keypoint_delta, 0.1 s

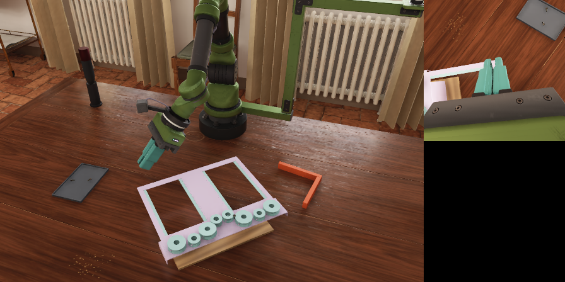R -174 567 703, -58 79 -21, -42 -6 91, 6. Camera 1478, -1 58 81, 100 1 0

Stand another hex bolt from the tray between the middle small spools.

R552508481486480483487480473
